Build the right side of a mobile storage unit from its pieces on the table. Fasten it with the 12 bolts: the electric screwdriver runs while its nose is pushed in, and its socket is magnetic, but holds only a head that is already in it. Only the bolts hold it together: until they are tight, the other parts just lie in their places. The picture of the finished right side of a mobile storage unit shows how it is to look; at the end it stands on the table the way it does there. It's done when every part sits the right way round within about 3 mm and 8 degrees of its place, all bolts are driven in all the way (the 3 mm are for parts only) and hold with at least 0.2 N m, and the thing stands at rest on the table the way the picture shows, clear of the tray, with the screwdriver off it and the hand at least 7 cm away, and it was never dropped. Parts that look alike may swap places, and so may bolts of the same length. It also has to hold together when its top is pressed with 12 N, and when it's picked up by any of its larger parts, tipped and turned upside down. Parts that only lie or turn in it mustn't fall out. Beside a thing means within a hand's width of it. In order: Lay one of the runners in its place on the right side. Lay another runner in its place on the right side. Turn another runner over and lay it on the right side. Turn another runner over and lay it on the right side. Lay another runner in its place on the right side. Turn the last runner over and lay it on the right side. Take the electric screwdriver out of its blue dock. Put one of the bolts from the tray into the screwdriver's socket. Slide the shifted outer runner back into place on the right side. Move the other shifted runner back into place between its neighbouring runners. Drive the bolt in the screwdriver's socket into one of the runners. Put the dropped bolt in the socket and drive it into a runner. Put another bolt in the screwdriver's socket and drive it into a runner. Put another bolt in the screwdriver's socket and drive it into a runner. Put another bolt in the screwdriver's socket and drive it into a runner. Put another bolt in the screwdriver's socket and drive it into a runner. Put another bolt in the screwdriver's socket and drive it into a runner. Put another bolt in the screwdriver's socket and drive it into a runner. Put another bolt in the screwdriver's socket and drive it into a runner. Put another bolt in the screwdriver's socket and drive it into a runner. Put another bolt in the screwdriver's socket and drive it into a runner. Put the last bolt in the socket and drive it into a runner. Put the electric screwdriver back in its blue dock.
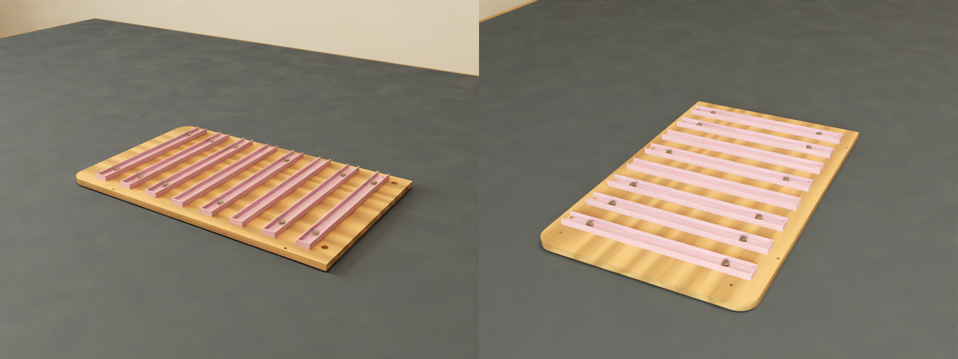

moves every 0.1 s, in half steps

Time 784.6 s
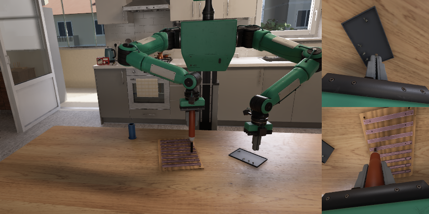C518 R534614511500600501400500497029e458532558 L603638493496600499598504517002e680544534

R498506502 L451474535506432533500
L451486535507434541500
R500506502 L453490535510436545500e541526535
L453490535515438548500
L451492535519442551500
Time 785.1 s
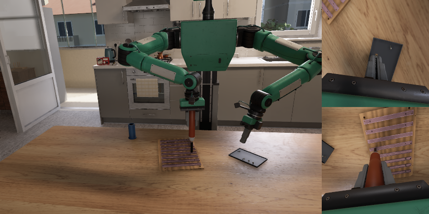C518 R534614511500600501400500497029e458532558 L591634502462592495565530570002e690550542

L449496535523446553500
L449498535528450554500
L445498536532452555500
R500506502 L443498534534456557500
L435496534537462559500
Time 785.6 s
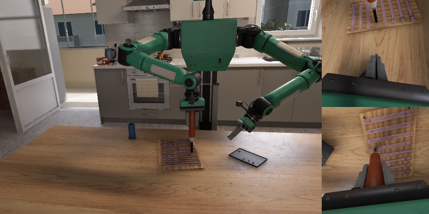C518 R534614511500600501400500497029e458532558 L577633511426566492511525596002e696563553

L426498529539468560500
L419500522533476559500
R498506502 L413500515518488556500
L422500508506494546500
L441502502501496528500
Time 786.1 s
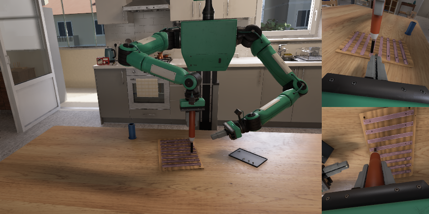C518 R534614511500600501400500497029e458532558 L557633516404526489489500599002e683593573

R498506502 L463502498498498513500
L484500499
hold
R500506502
hold
